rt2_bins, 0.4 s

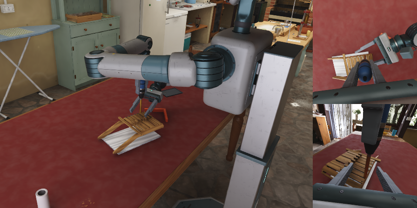R 517 10 858, -8 91 -40, 100 8 -1, 84. L 522 -11 979, 1 0 -100, -28 -96 0, 36. Camera -262 1065 1594, 48 -75 -46, -82 -56 6

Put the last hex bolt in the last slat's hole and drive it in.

0 128 128 128 128 128 128 87 128 128 128 128 128 128 255
